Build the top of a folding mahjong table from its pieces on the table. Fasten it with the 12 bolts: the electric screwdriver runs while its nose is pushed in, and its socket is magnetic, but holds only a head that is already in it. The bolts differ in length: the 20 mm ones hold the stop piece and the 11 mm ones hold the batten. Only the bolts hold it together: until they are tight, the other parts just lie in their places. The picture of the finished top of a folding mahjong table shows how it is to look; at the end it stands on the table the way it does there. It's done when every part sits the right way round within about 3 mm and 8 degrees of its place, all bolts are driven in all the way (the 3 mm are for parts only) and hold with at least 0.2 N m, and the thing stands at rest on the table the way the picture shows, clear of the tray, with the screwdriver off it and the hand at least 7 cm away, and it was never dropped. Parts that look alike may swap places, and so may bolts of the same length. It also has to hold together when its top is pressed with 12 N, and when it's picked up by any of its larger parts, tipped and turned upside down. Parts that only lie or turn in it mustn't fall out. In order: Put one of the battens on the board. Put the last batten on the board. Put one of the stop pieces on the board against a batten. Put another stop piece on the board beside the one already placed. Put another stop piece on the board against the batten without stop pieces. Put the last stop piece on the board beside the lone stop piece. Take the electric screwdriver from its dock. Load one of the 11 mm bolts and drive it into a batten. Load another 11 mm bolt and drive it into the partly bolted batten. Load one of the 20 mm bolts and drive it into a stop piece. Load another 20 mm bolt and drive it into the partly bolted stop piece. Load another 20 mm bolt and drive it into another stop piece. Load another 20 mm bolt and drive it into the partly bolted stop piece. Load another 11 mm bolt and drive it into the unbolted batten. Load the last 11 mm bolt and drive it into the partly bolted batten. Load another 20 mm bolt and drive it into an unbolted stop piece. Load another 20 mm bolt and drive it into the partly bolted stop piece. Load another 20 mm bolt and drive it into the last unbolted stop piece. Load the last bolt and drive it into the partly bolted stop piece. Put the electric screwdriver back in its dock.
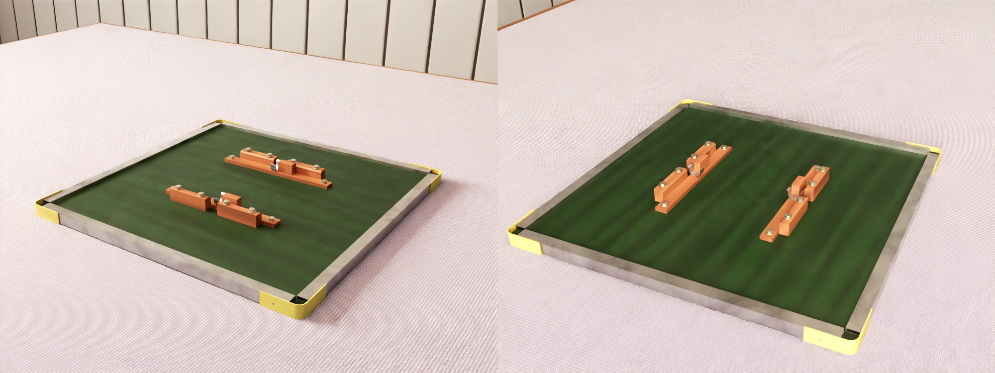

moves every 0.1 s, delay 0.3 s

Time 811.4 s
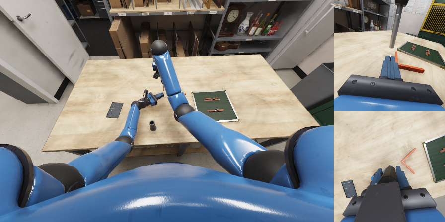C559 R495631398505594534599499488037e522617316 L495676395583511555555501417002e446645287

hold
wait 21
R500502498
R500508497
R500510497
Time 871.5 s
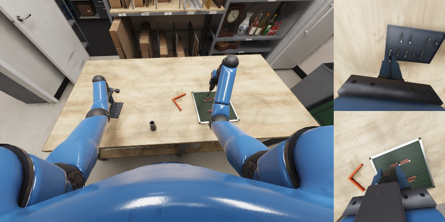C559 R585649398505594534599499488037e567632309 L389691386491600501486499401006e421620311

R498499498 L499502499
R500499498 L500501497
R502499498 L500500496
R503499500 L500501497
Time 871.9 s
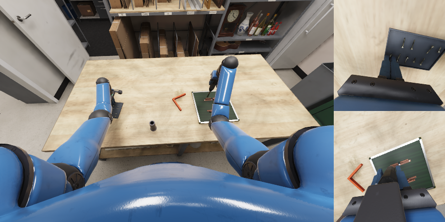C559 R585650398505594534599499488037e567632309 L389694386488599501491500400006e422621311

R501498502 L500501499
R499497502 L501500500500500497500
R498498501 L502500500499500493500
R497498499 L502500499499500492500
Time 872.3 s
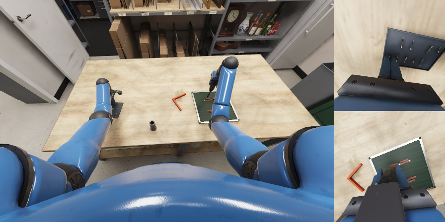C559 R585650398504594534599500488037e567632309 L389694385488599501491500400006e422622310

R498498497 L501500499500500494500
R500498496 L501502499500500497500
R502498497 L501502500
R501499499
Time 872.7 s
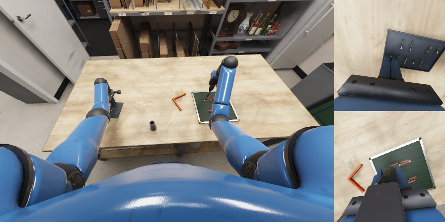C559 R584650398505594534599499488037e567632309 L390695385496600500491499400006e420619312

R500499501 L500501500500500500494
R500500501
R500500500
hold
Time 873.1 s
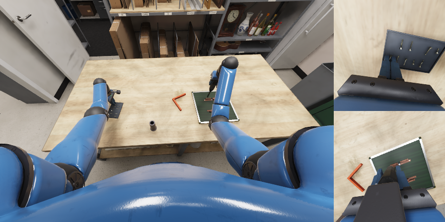C559 R585650398505594534599499488037e567633309 L390695385499600500491500400006e419618313

hold
hold
hold
hold
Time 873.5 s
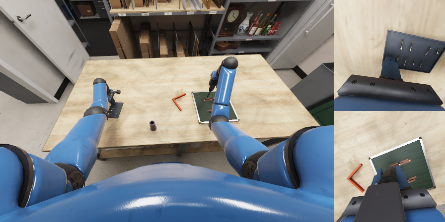C559 R585651398504594534599499488037e567633309 L390695385499600500491500400002e419617313

hold
hold
hold
hold
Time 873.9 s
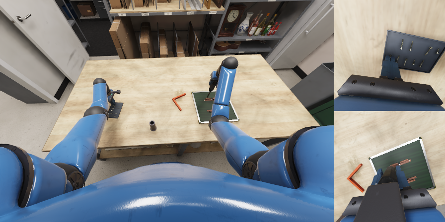C559 R585651398504594534599500488037e567633309 L390695385499600500491500400002e419617313

hold
hold
hold
hold
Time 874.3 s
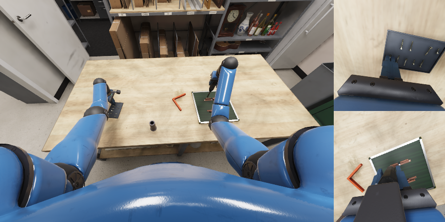C559 R585651398505594534599499488037e567633309 L390695385499600500491500400002e419617313

hold
hold
hold
hold
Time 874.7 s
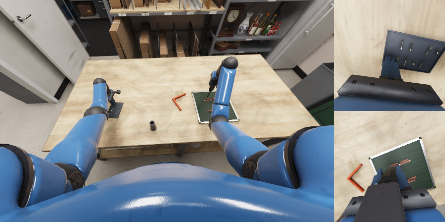C559 R585651398505594534599499488037e567633309 L390695385499600500491500400002e419617313

hold
hold
hold
hold
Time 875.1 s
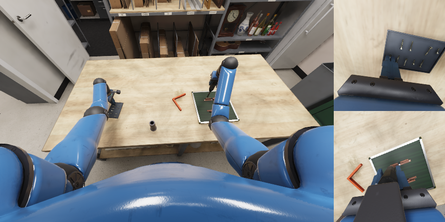C559 R585651398505594534599499488037e567633309 L390695385499600500491500400002e419617313

hold
hold
R499501500
R499503500
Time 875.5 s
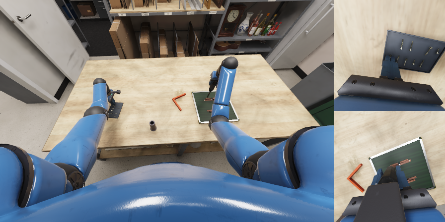C559 R585651398505594534599499488037e567633309 L390695385499600500491500400002e419617313

R500503500
R500502500
R500502499
R499501499
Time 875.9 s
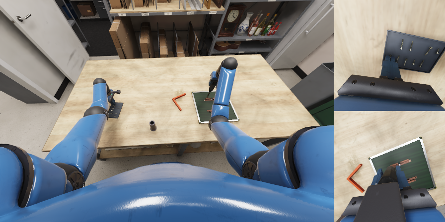C559 R585651398505594534599499488037e567633308 L390695385499600500491500400002e419617313

R500499499
hold
R501499499
R501499501
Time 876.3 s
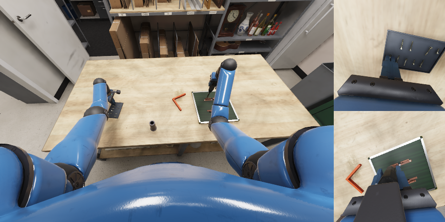C559 R585653398504594534599500488037e567633308 L390695385499600500491500400002e419617313

hold
R499498501
R498498500
R497499499
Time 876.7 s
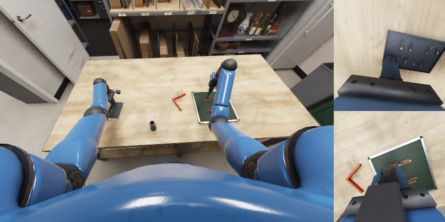C559 R585653398504594534599500488037e567633308 L390695385499600500491500400002e419617313

R499499498
R500499498
hold
R500499500
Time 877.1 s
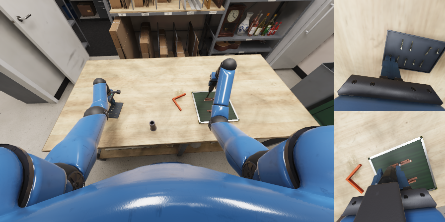C559 R584653398505594534599499488037e567633308 L390695385499600500491500400002e419617313

hold
hold
R500499500
hold
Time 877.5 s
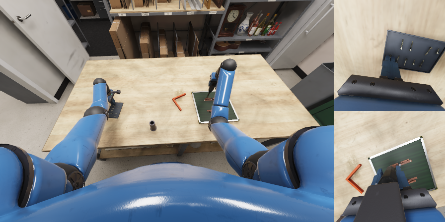C559 R584653398505594534599499488037e567633308 L390695385499600500491500400002e419617313

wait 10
R500500500 L500499499
R500501500 L500496499
R500502500 L502491499497500498500
R500504500 L507486497493500496500
L510487499496500497500
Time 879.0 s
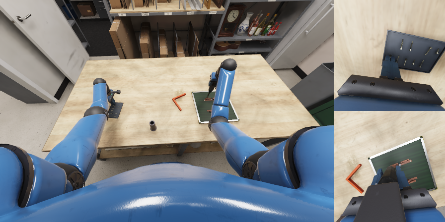C559 R585653398505594534599499488037e567633308 L390695385499600500491500400002e419618313

R500503500 L510492500504500500500
R500503500 L509496500510500502500
L508497500512500502500
L508496501512500503500
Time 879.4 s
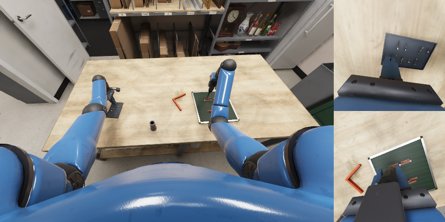C559 R585654398505594534599499488037e567633308 L393690384502600494491495401002e419615315

R500503500 L509497502511500503500
R501504500 L509497502511500503500
L512496501512500502500
R500503500 L528496499514501499500
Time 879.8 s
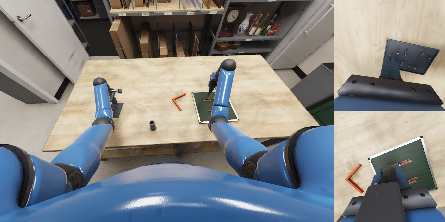C559 R585654399505594534599499488037e567633308 L397689385499599511491511401002e425630303

L543496497514501496500
R500503500 L550495495513502494500
L552494495512503493500
R500504500 L551495495510503492500
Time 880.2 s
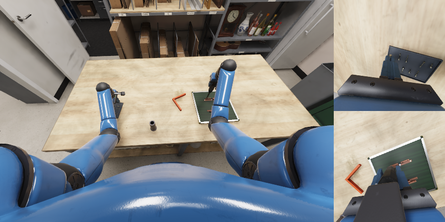C559 R585654398505594534599499488037e567633308 L404687385497595530490529405002e431640292

L551495494508503491500
L551495493507503490500
L552495493506504490500
L552495493505504490500
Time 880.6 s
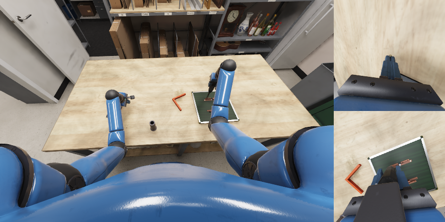C559 R585654399505594534599499488037e567634308 L427684382507588547491547412002e439649279

L551495493504504490500
L552495493504505489500
L552494493503505489500
R500503500 L551495492501505489500
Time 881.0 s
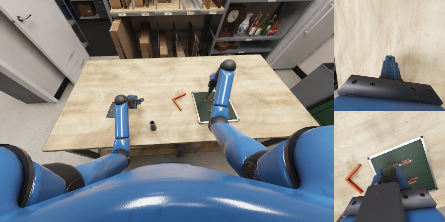C559 R585654398505594534599499488037e567634308 L447682379521582553493555417002e444652270

L551496492500505488500
R500504500 L551497491499505488500
L550499490498505489500
L550502490497505489500
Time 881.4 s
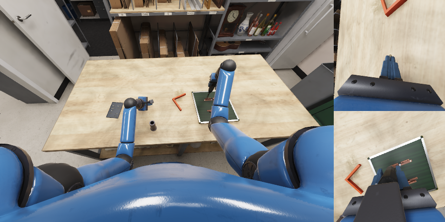C559 R585655398505594534599499488037e567634308 L473680376539574555498560420002e447653265

L551504490495505489500
L550504491494504489500
L549504491494504490500
L550504490493504490500
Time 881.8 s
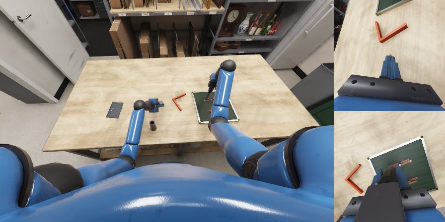C559 R585655398505594534599499488037e567634308 L496679371555567549503558419002e450653265

R500503500 L550504489492504490500
L550503490491504491500
L550504491491503492500
R500504500 L550504491490503492500
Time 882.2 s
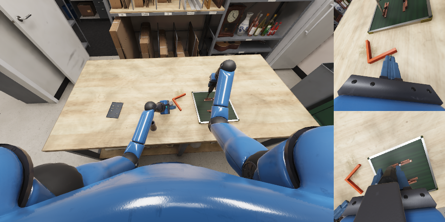C559 R585655398505594534599499488037e567634308 L515681367567562541505551414002e454652268

L550504490489503493500
L549504490488502494500
L549505490487501494500
L548505491487501495500
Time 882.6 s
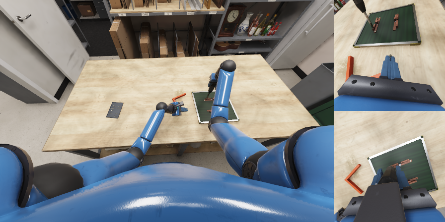C559 R585655398505594534599499488037e567634308 L541683362578557527507535407002e461649274

R500504500 L544504491487501497500
L537506492488500498500
L528508495491500499500
L515509498495500500500
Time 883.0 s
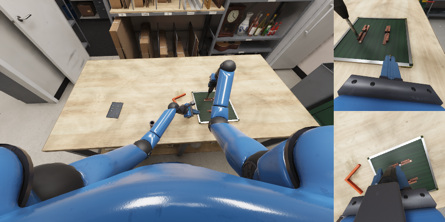C559 R585655398505594534599499488037e567634308 L563685357583553514507516401002e471644282

L506508499497500501500
L502506500
L501504501500500500500
L500504501
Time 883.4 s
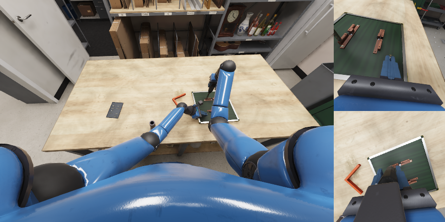C559 R585655398505594534599499488037e567634307 L575689354584553507507502400002e480637289

R500503500 L500504501
L500503501
R500504500 L499504500
hold
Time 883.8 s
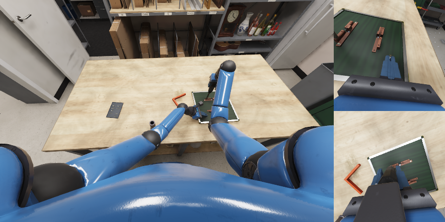C559 R585655398504594534599499489037e567634307 L576691354584554506507501400002e481635290

hold
hold
hold
hold
